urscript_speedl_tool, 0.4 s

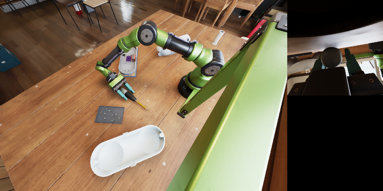R -87 503 273, 68 47 -57, 64 0 77, 50. Camera 527, 0 88 47, 100 0 0

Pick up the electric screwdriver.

speedl(in_tool([0.001, 0.001, 0.022, 0.00, 0.00, 0.00]), a=5)
rq_move(120)
